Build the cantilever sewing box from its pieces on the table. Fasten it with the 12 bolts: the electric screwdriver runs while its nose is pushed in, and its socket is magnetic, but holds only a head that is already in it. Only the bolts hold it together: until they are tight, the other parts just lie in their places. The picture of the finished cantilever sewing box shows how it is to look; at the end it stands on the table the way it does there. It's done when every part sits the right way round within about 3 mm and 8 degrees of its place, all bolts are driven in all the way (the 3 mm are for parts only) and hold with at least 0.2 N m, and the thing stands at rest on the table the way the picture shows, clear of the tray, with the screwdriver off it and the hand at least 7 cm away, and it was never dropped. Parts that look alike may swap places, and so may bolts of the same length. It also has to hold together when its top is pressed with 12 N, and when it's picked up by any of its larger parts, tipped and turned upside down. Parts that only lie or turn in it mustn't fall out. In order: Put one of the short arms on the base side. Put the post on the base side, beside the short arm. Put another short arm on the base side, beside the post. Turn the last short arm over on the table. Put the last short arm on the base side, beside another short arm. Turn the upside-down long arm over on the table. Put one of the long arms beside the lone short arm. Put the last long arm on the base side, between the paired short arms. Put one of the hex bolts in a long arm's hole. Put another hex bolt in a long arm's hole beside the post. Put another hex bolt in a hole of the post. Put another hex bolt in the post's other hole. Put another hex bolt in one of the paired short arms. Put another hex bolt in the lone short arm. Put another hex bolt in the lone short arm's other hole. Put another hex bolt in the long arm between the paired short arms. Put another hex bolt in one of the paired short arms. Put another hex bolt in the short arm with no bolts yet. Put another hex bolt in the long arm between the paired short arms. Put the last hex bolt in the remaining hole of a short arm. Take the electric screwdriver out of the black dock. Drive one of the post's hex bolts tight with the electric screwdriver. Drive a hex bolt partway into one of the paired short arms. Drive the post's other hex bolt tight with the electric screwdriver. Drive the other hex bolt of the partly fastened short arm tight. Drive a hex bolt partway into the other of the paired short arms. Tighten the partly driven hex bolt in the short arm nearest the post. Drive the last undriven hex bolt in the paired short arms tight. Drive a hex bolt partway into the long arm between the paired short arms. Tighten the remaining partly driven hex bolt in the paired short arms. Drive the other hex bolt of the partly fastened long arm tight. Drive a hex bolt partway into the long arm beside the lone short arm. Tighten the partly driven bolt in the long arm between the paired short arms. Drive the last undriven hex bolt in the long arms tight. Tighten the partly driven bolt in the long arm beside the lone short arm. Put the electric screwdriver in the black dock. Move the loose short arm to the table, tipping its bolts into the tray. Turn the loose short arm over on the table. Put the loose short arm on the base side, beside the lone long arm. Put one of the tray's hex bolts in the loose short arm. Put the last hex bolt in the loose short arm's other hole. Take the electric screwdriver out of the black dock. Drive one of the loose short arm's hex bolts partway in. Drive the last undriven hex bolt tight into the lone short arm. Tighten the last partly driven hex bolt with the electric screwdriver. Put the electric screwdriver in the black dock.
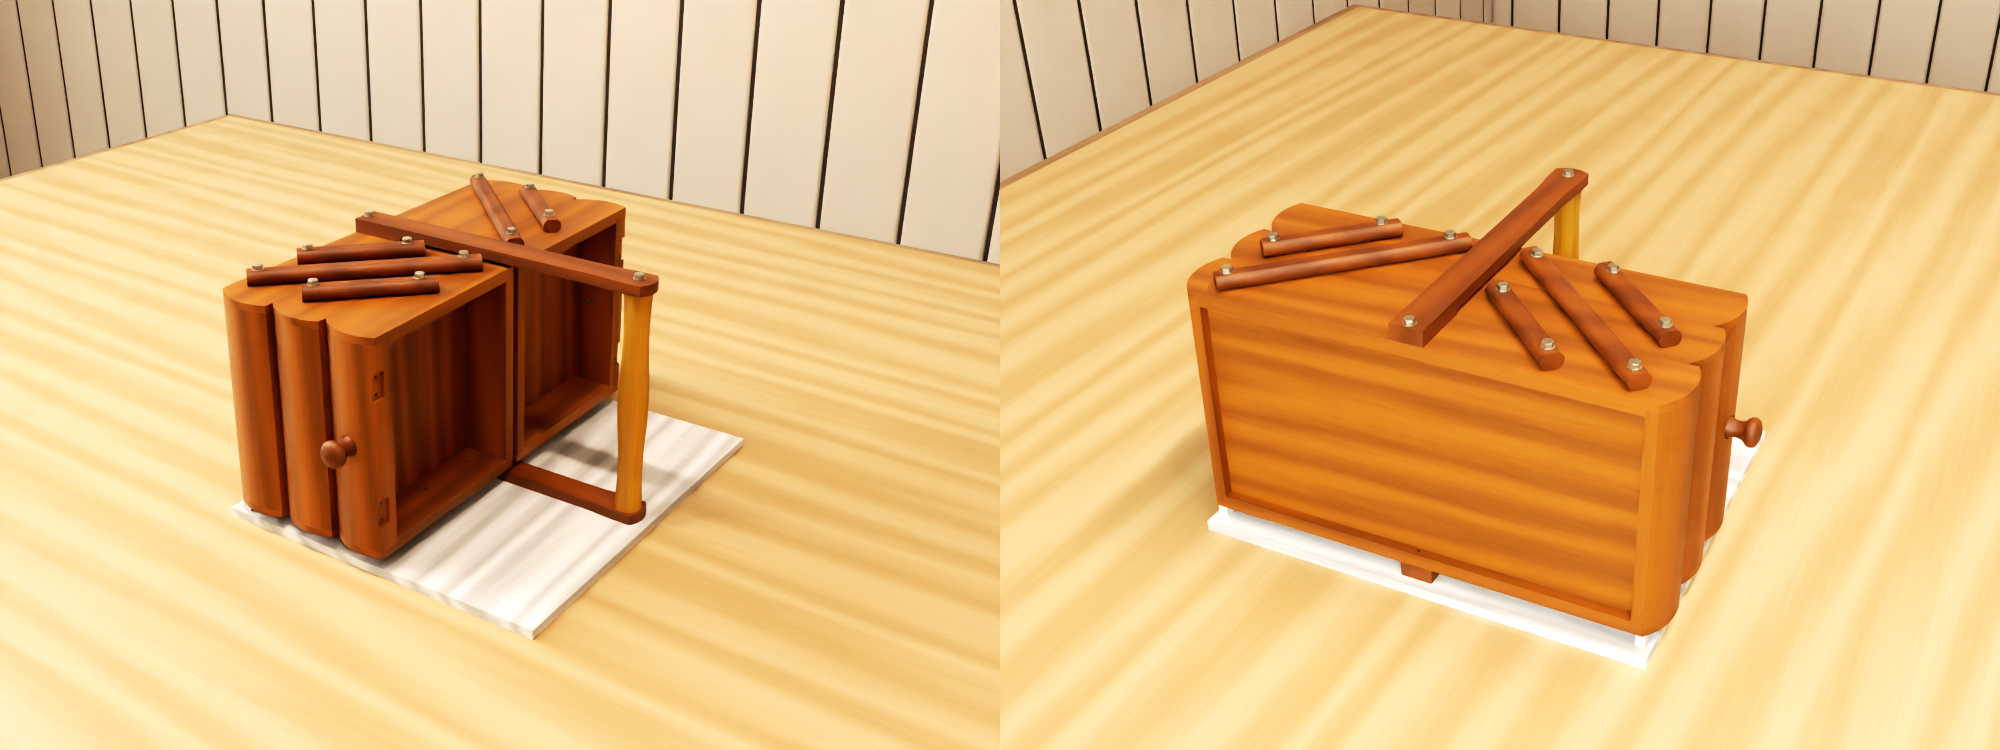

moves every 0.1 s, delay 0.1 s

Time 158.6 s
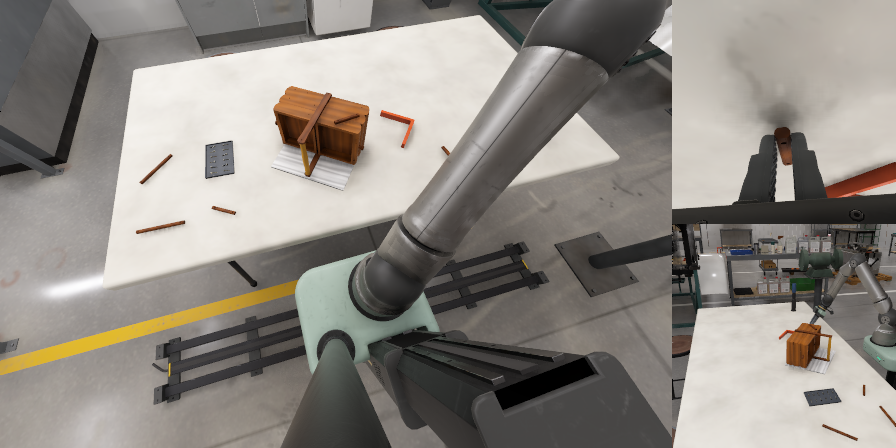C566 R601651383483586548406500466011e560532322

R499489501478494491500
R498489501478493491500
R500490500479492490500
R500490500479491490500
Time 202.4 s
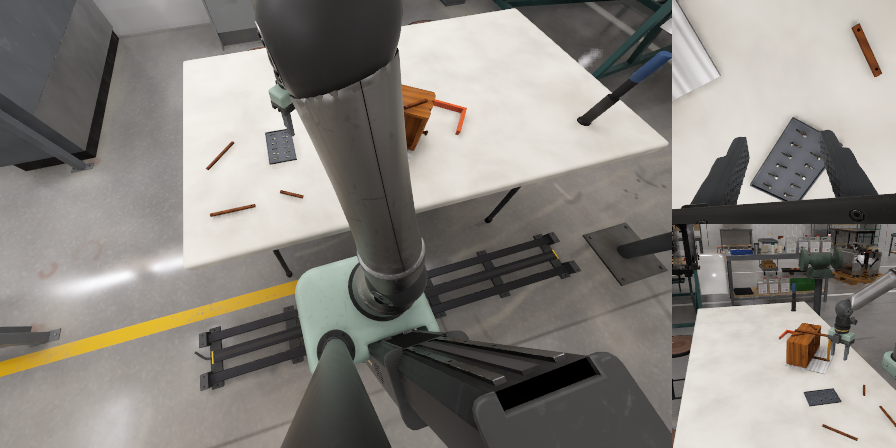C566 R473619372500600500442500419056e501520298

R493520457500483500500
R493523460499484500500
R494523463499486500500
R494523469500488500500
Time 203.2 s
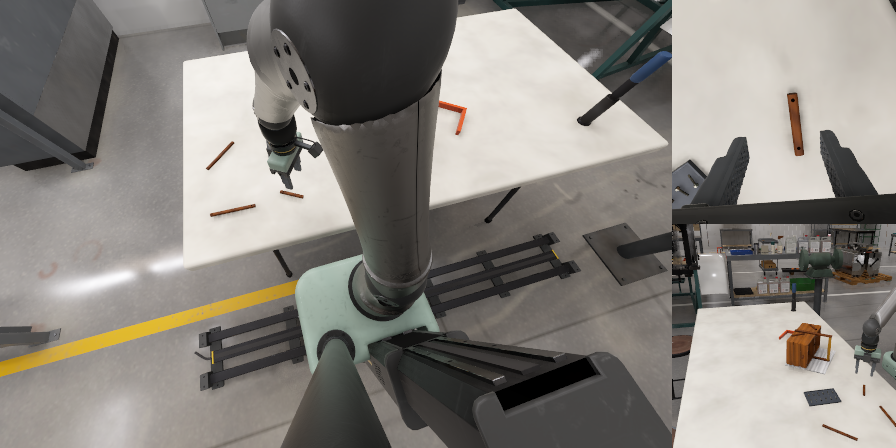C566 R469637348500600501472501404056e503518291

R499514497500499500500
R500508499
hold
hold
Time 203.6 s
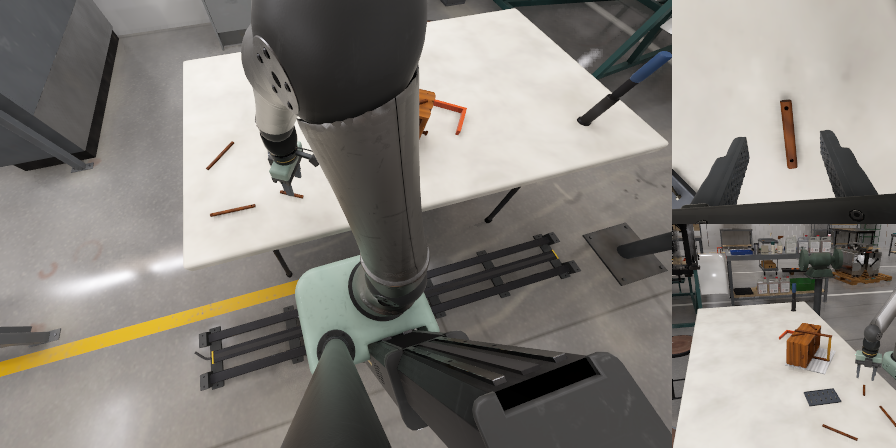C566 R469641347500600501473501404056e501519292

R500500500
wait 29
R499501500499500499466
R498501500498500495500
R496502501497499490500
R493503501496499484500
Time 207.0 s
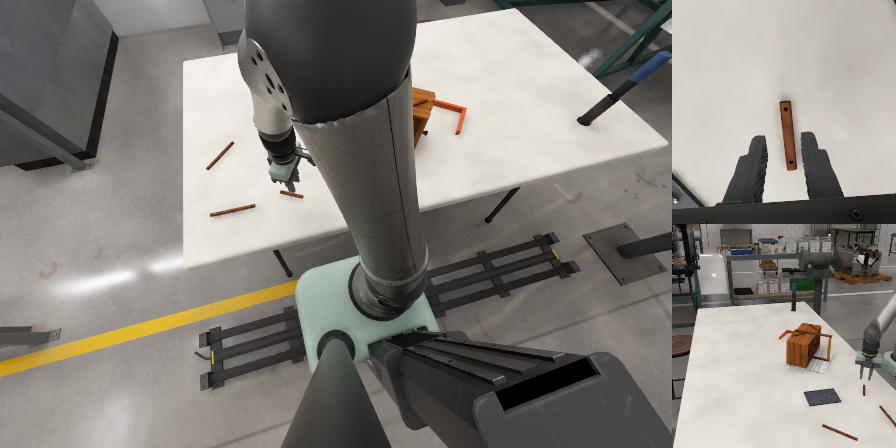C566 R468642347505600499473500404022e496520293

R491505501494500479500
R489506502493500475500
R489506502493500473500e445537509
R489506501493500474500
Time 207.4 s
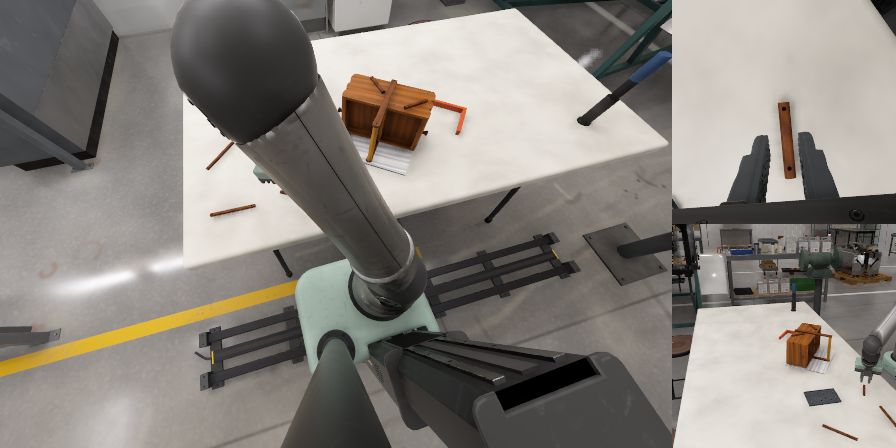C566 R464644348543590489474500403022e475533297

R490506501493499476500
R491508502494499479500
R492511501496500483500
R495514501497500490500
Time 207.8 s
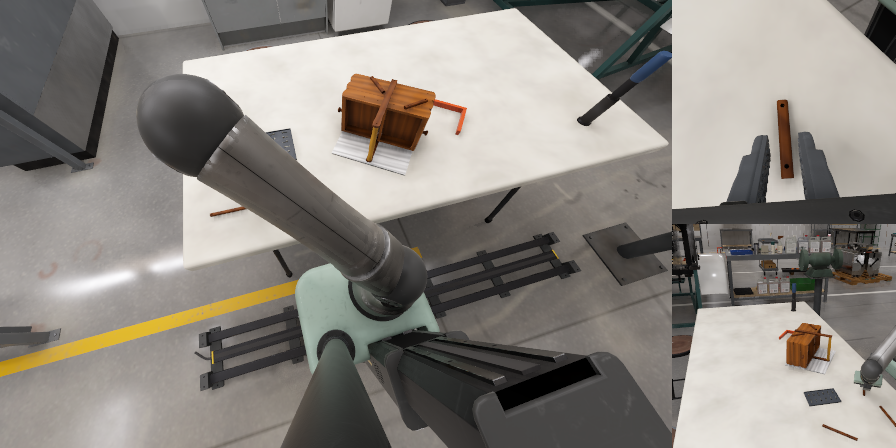C566 R460647348567572483475500403022e459549301

R497516501498500495500
R499514500
R500510500
hold
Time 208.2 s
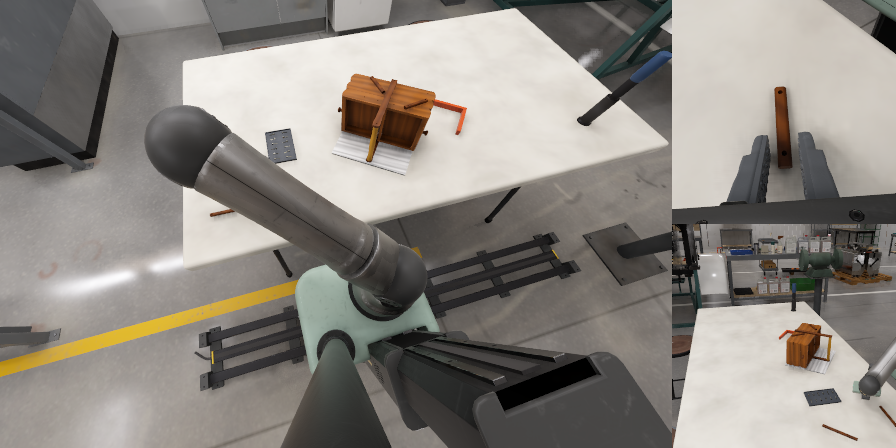C566 R458653349572567481474500403022e455555303

R500501500
hold
hold
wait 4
R500500500500500500497
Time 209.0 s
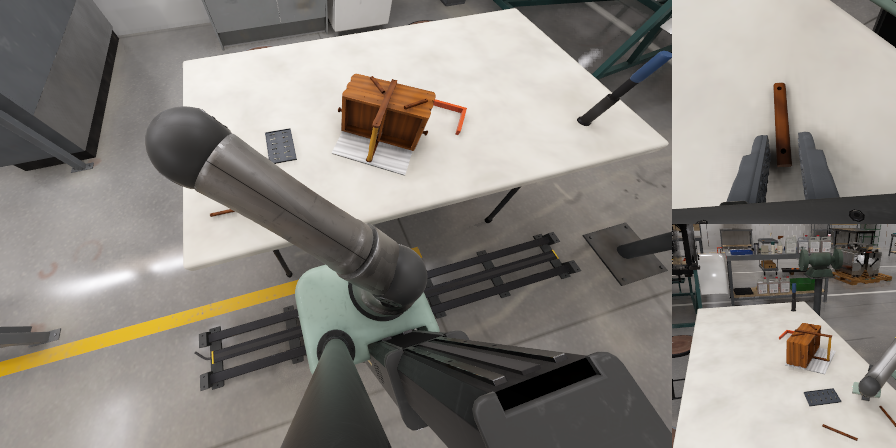C566 R459653349572567481474500403022e455555303

R500500500500500500496
hold
R500500500500500500497
hold
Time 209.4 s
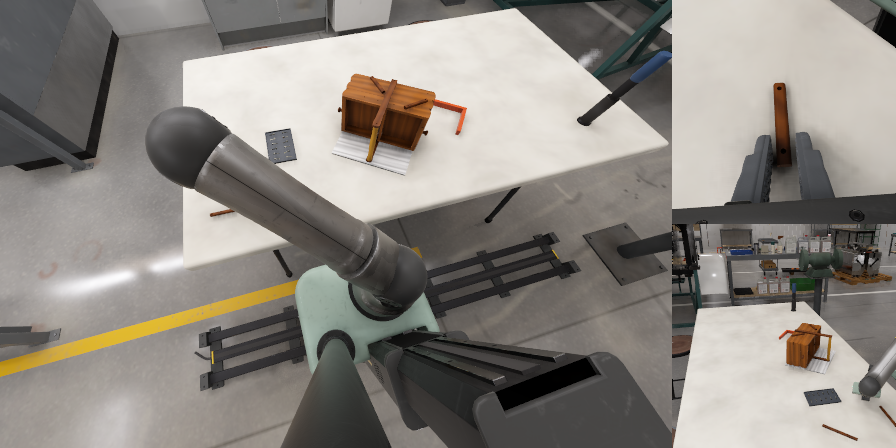C566 R459653349572567481474500403015e455555303

R500500500500500500497
hold
R500500500500500500497
hold
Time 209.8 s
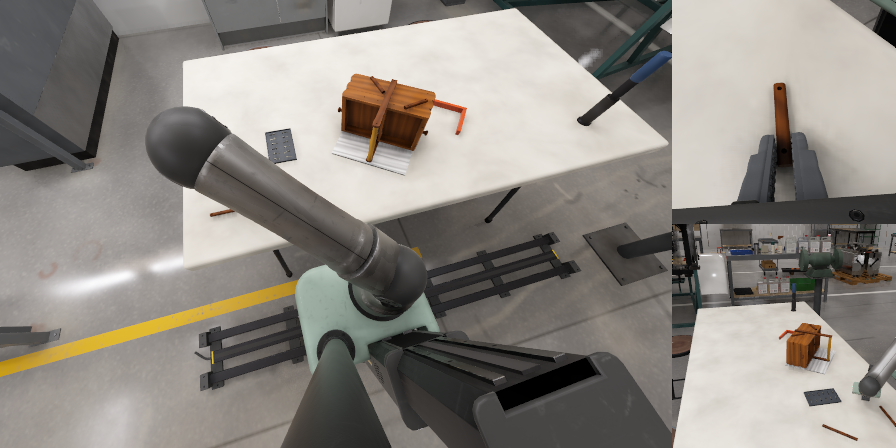C566 R459653349572567481474500403011e455555303

hold
R500500500500500500496
R500500500500500500509
hold
hold
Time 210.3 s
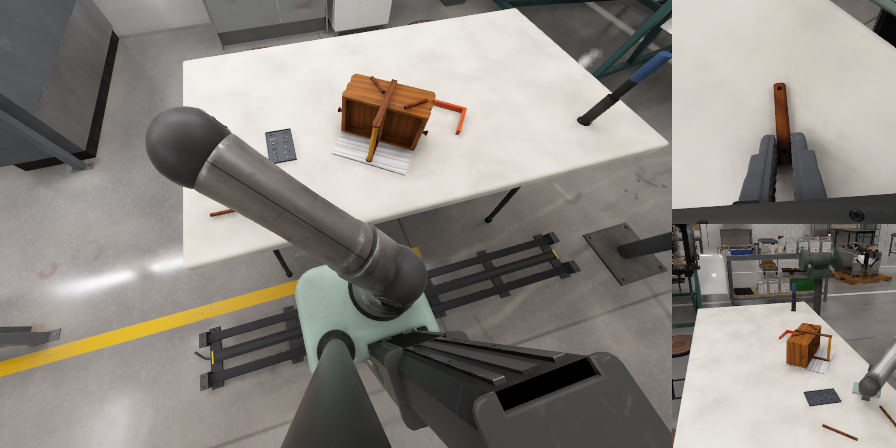C566 R459653349572567481474500403012e455555303

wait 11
R500500500501500501500
R500498500501500504500
R500494500502499508500
R500491500503499512500e516475490
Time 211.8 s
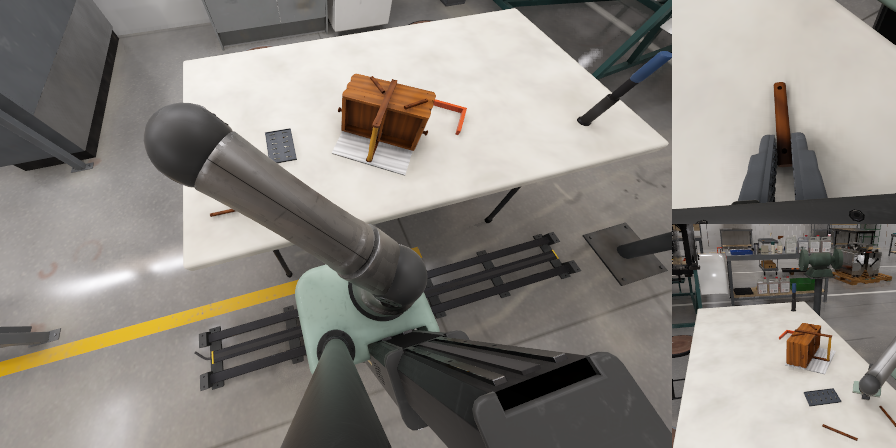C566 R459652349568572483475500403012e458551302

R501489500504498516500
R500488501505496519500
R501488501505495522500
R500489500504493523500
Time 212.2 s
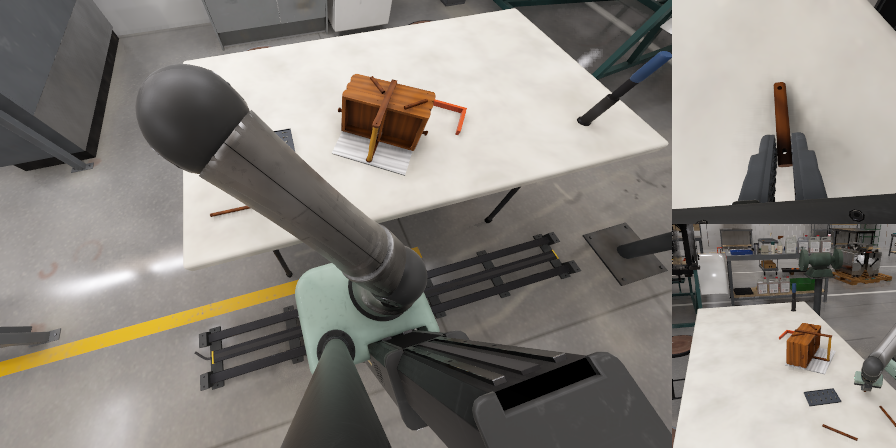C566 R459647349545589491480500402012e471537298

R500489500504492523500
R500489500503492522500
R501490501502491522500
R500491501501490523500
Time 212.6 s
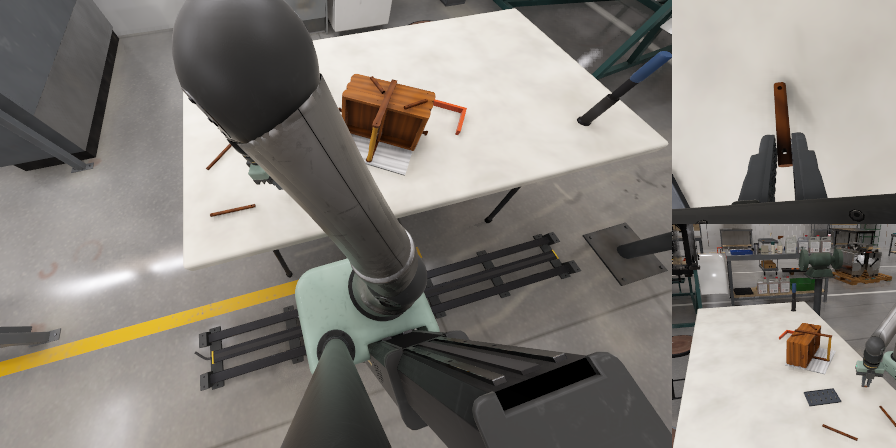C566 R459642349509600499495500400012e489524295

R500492501500490523500
R499493502499490522500
R499494501499490522500
R500495501498490522500
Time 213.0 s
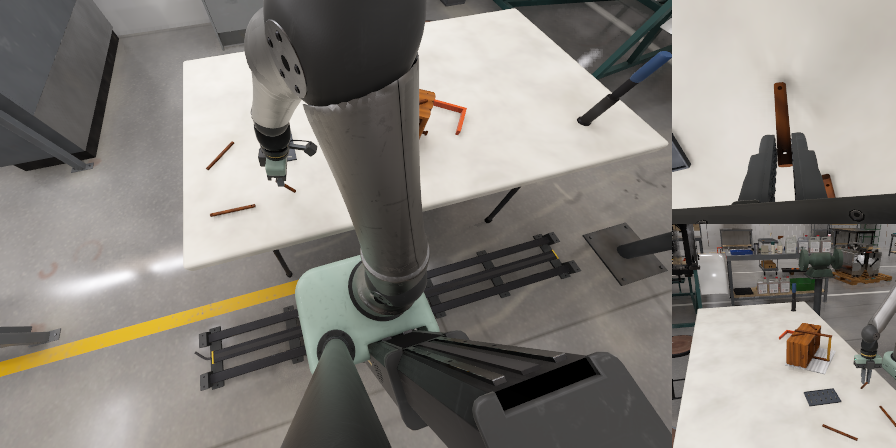C566 R459640349479598498509499400012e505519297

R500495501497489522500
R499496501496490522500
R499497500495491523500e507505520
R499499500494491523500
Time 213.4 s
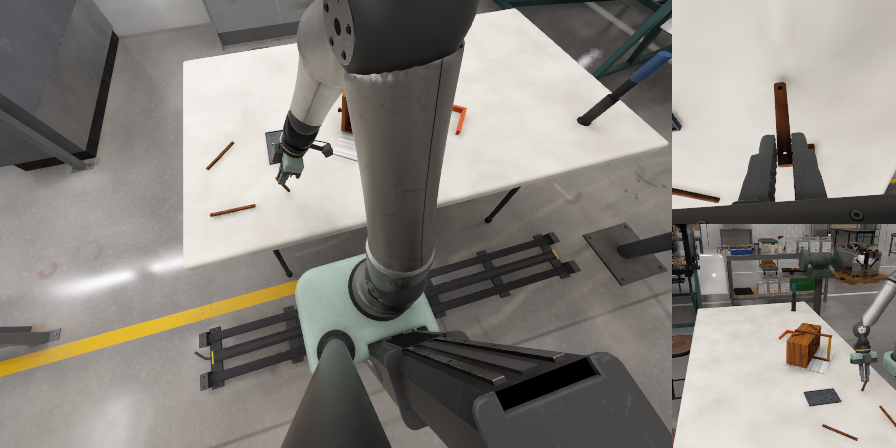C566 R459638350449585487523499403012e511519304

R499500500494492523500
R499501500494494522500
R499502500494495521500
R499502500494496519500
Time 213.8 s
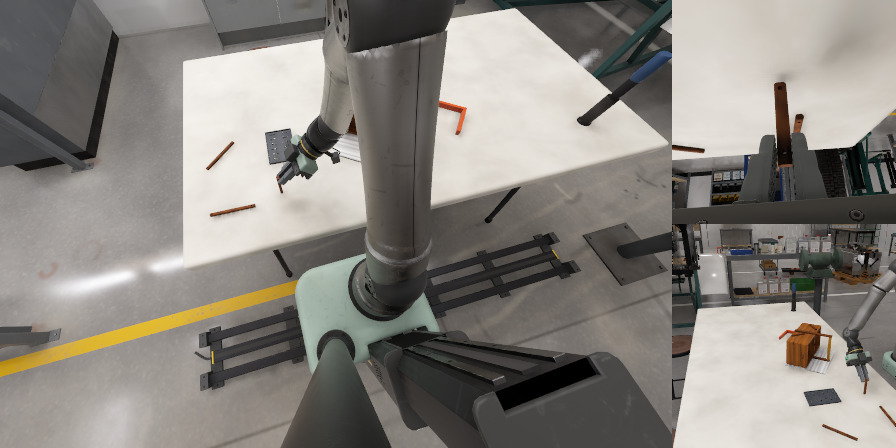C566 R459639350425560473534500406012e513525318

R501503500494498516500
R506505502496499510500
R510507504
R510507504501500497500
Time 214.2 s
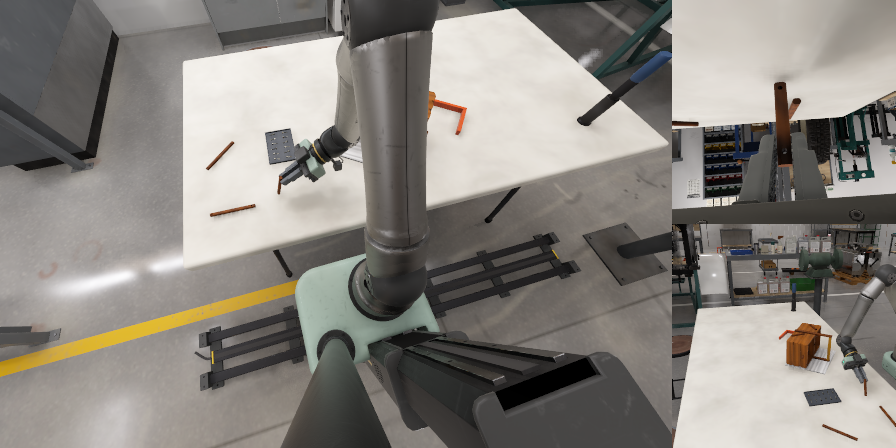C566 R461641351418548469535499406012e514531329

R509507503503500492500
R509506503504500489500
R508505503504500488500
R507504503504500488500
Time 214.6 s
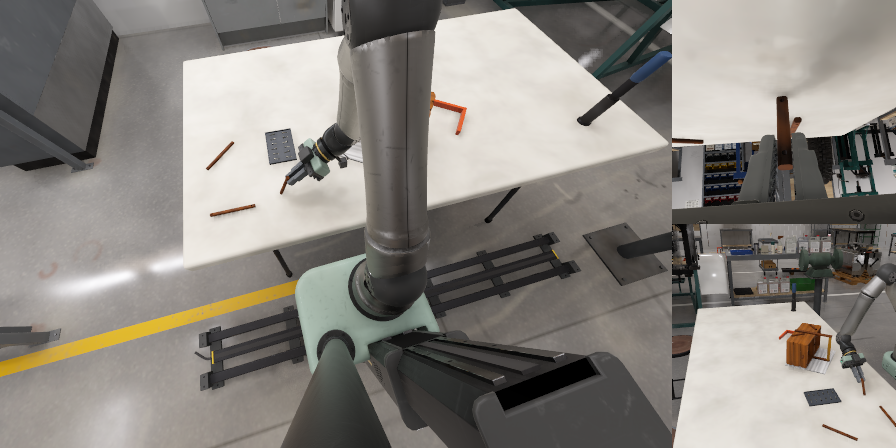C566 R465643353427563473535499406012e514529325

R507504503504500489500
R507504503505500489500
R506504502505500489500
R506503502504500489500
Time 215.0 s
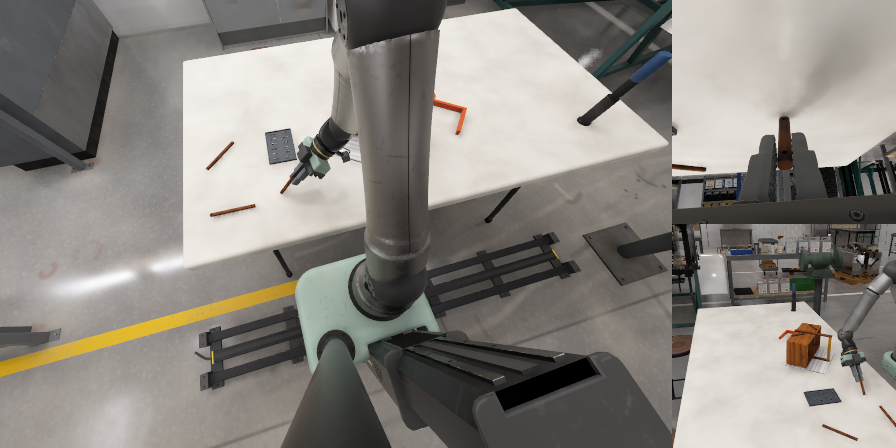C566 R468645354437574477535500406012e512525319

R506504502504500489500
R506504502504500489500
R505504502504500488500
R505505502504500488500
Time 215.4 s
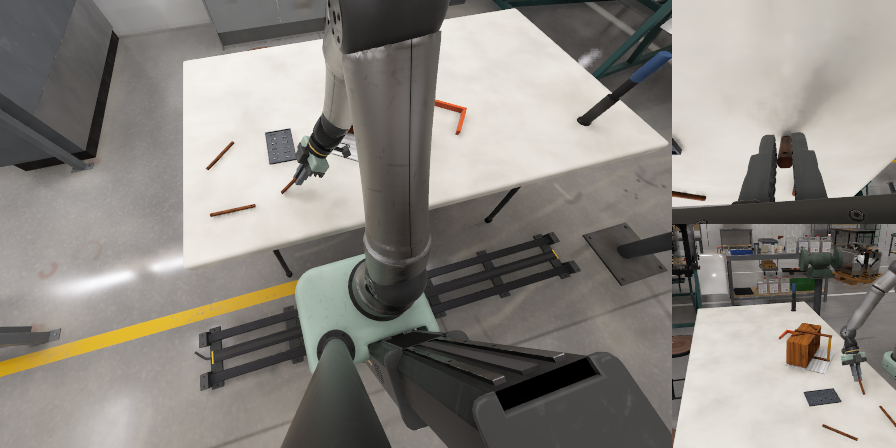C566 R470646354451585482535500406012e510523314

R505505502504500489500
R505504502504500489500
R504504501504500489500
R504505501504500489500
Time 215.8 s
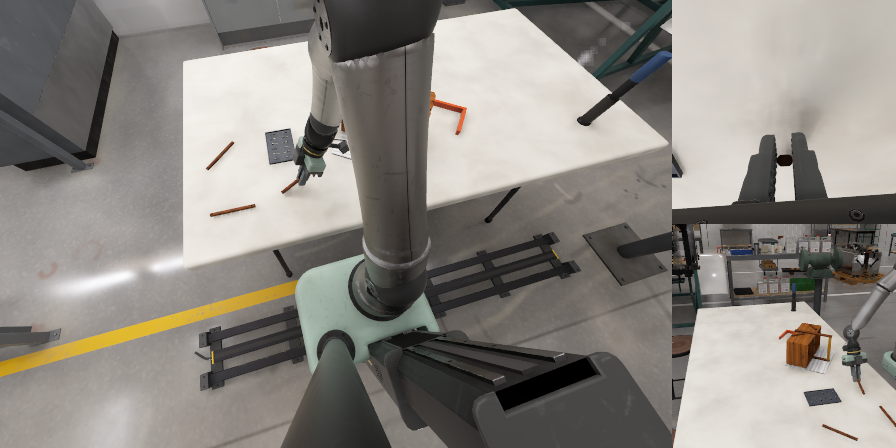C566 R472648355466593487535500406012e507522310

R504506502504500489500
R503505502504500489500
R504505501504500488500
R503506501504500488500e482503491
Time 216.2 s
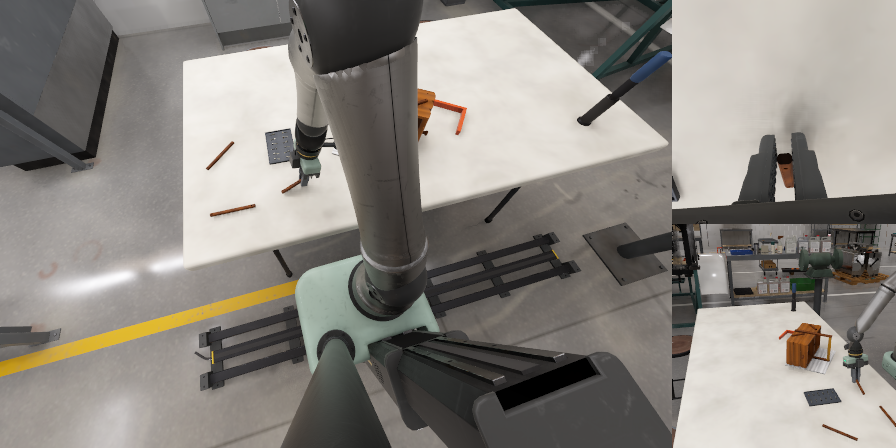C566 R474650356482598493535500406012e503522307

R502506501504500489500
R501506501504500489500
R501506501504500491500
R501509500502500494500
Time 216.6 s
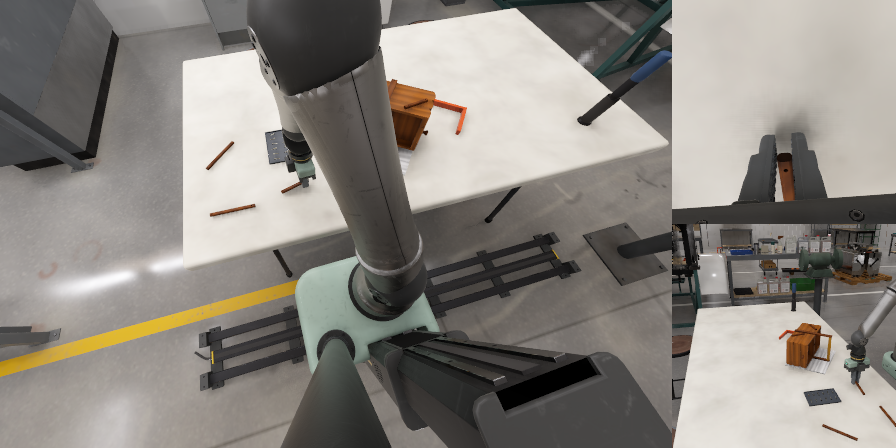C566 R475653356497600499534500406012e495524303

R502509500501500497516
R501506501
hold
hold
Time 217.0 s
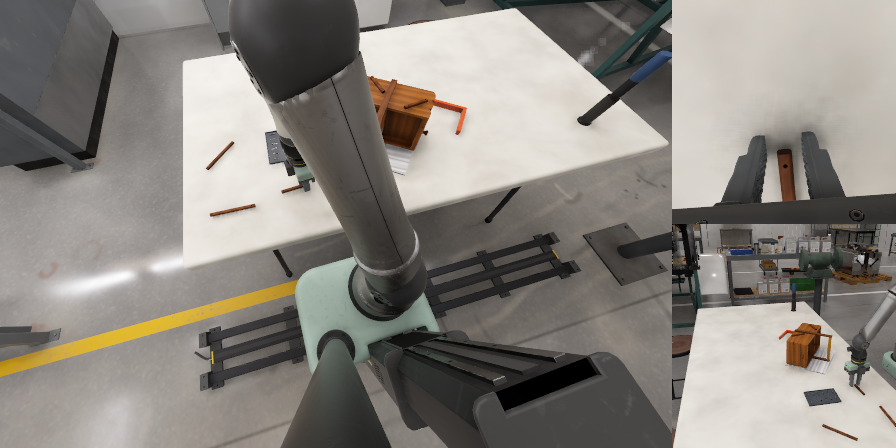C566 R475655356500600500534500406027e493525304

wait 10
R500500500
R500494499
R500487499
R498481499
R495477499500500500528
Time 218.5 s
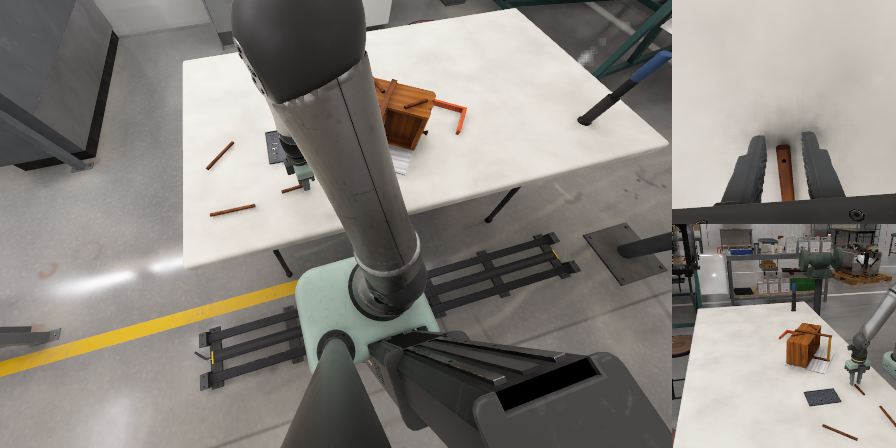C566 R475651356500600500534500406028e495523301

R492478498
R490482498
R489488498
R490492498
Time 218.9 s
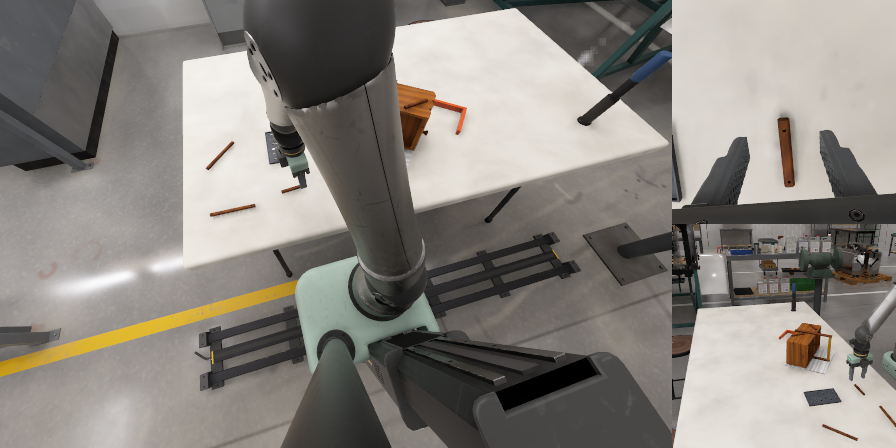C566 R471643355500600500534500406056e498521297

R494496499
hold
hold
hold
hold
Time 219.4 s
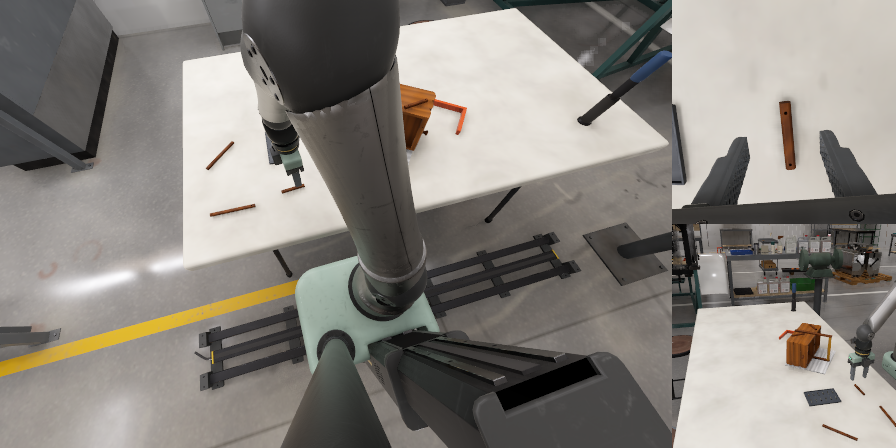C566 R469641355500600500534500406056e498521296

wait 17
R500500499500500500466
R497503498e494501499
R493509496
R490517495
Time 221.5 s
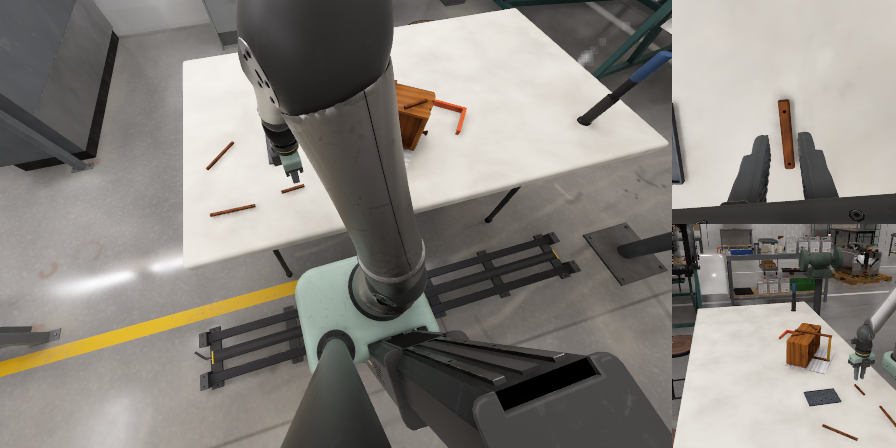C566 R467644354500600500534500406022e496521296

R490522494
R493522495
R497519497
R499515499
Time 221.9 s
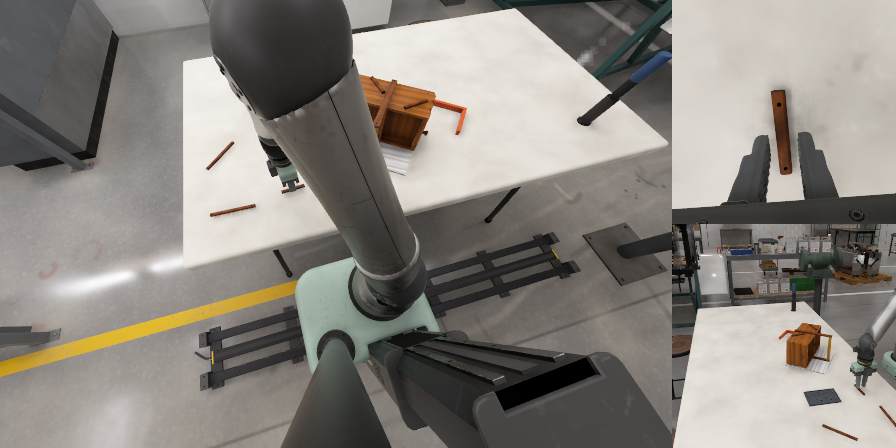C566 R465652352500600500534500406022e490525300

R500511500
R501506500
hold
hold
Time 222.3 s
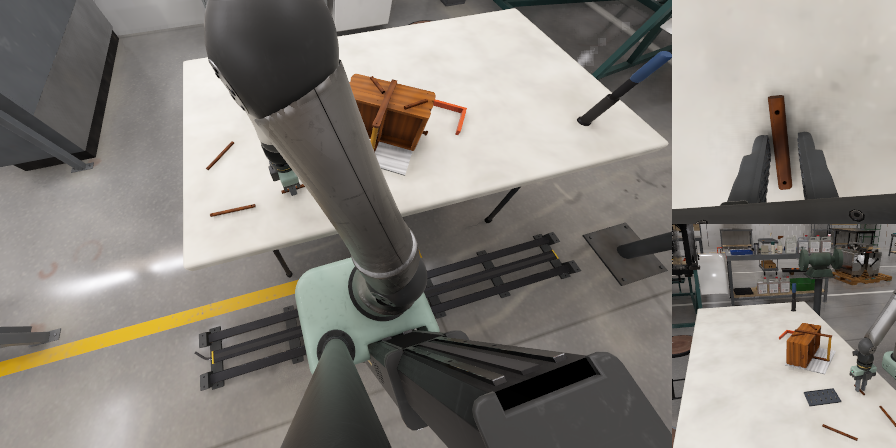C566 R465655352500600500534500406022e488526301

hold
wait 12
R500500500500500500497
R500500500500500500509
R500500500500500500497
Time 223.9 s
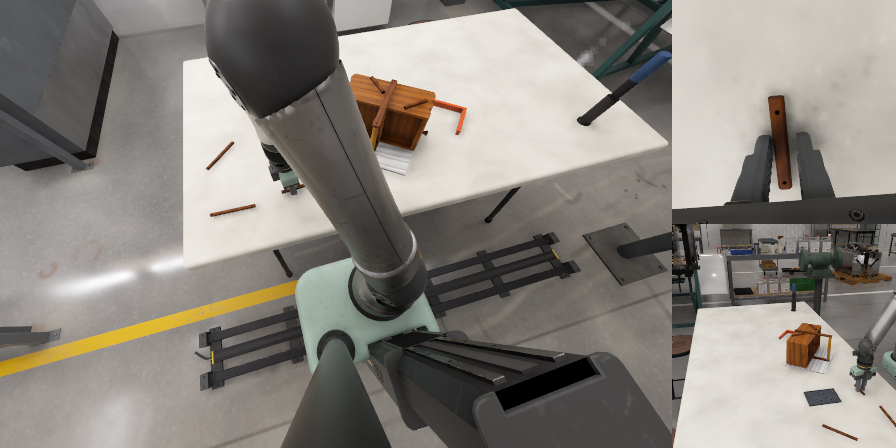C566 R465655352500600500534500406021e489526301

hold
hold
R500500500500500500497
hold
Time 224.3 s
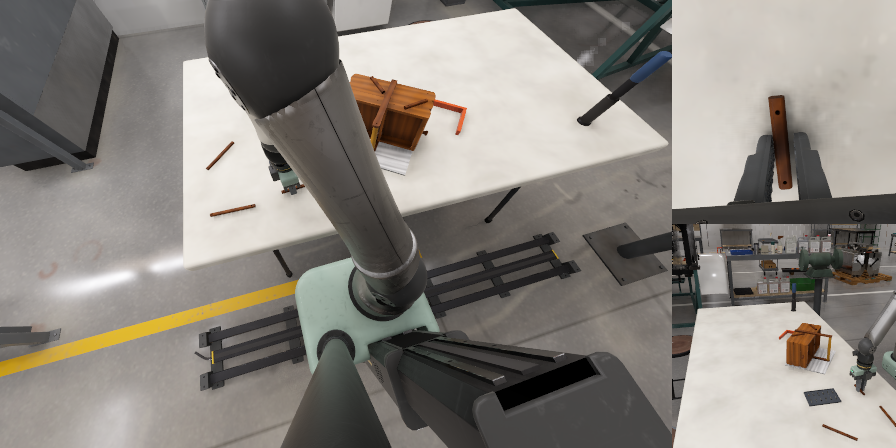C566 R465655352500600500534500406013e489526301

R500500500500500500497
hold
hold
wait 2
R500500500500500500496
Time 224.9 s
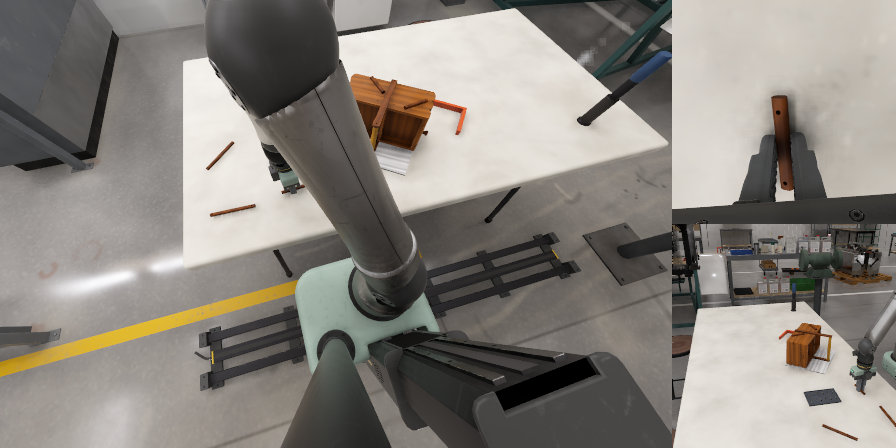C566 R465655352500600500534500406011e489526301

R500500500500500500509
hold
hold
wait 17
R500497500
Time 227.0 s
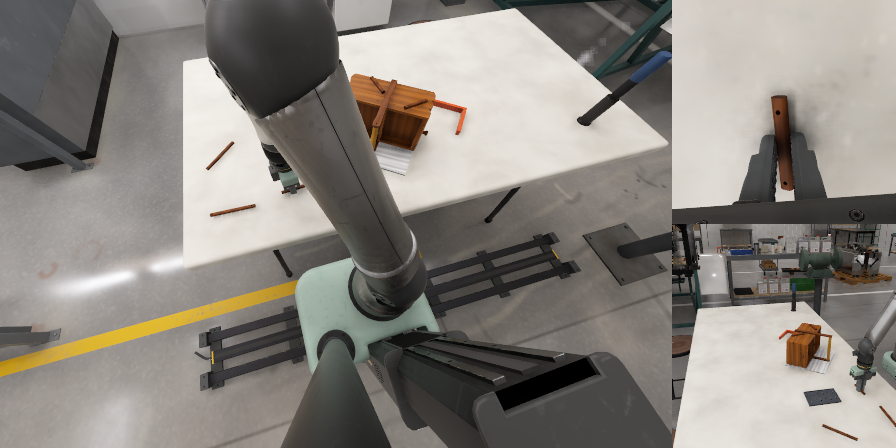C566 R465655352500600500534500406011e489526301

R500490500
R501482501
R502476503500501500500
R505472507500505500500
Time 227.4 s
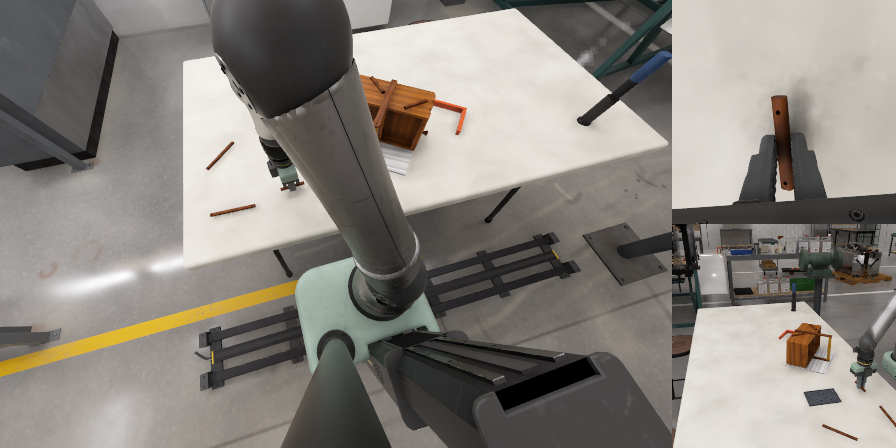C566 R465648353500600500534500406011e493523298

R511469514500509500500
R517468522500513500500e513494494
R522468527499517500500
R524470529499519500500
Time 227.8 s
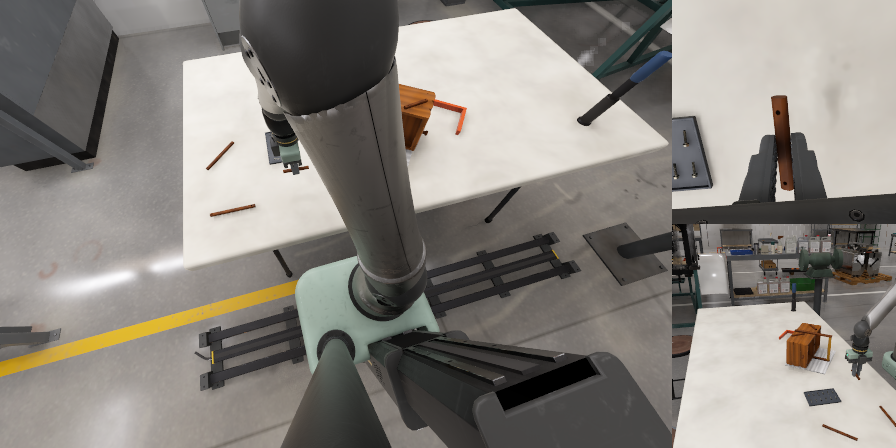C566 R472634361500600500515500401011e499520296

R526473531500520500500
R526477532500521499500
R527479533500522499500
R528480534500522500500
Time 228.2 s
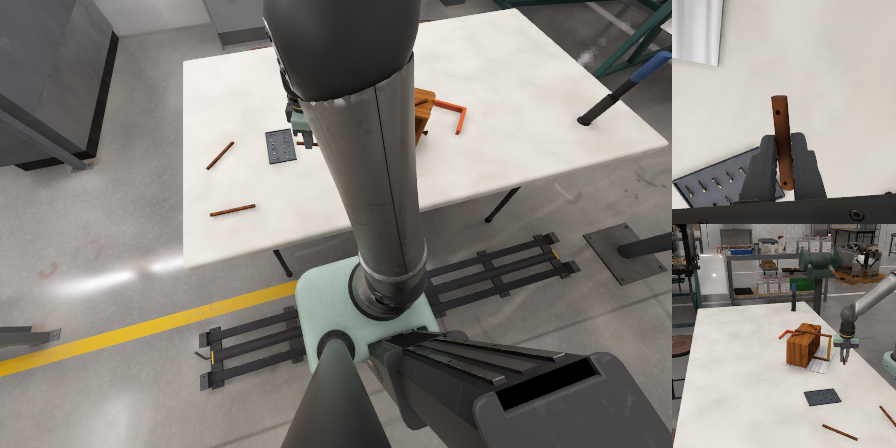C566 R485622377500600499479499402011e501520299

R528480535501522500500
R528481536500522500500e493508518
R529482535500522500500
R530484535500523499500
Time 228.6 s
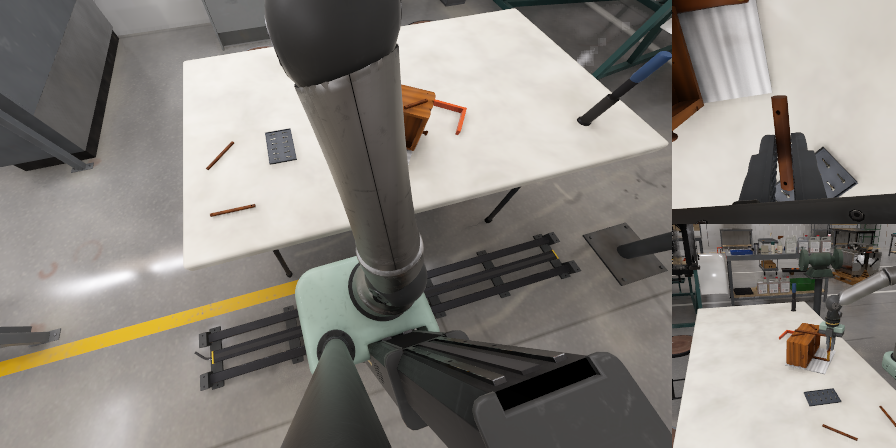C566 R498614393500600499447499415011e499524307

R530485536500523500500
R530487537500522500500
R529490535500522500500
R526492532501521500500
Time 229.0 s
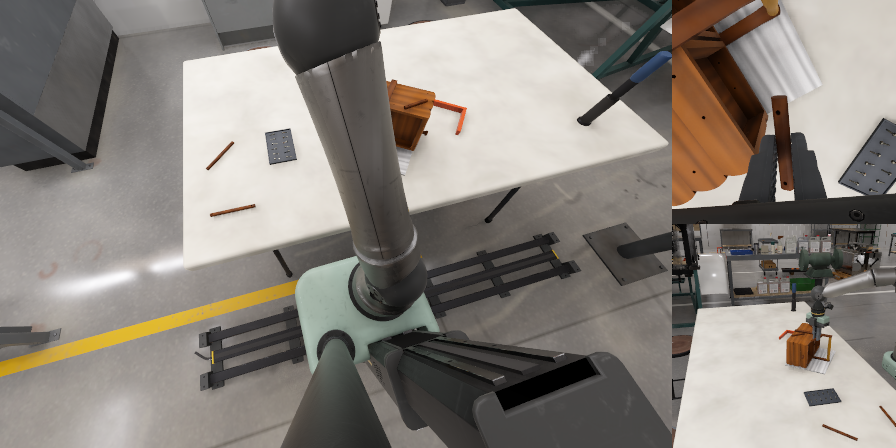C566 R509609407500600499424499435011e498530320

R524495529501518500500e500518526
R520499524500515500500
R515504520500512500500
R511507514500509500500
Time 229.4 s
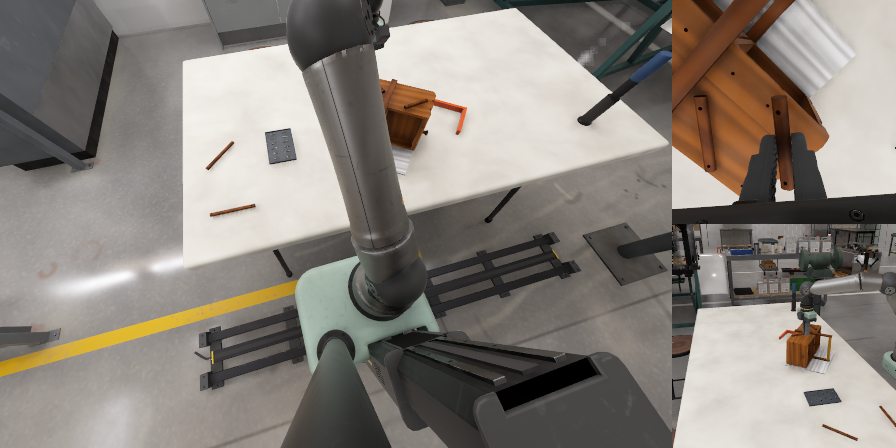C566 R518608418500600499411499455011e499537331

R505510506
R501509502501501500500
R500504500
hold
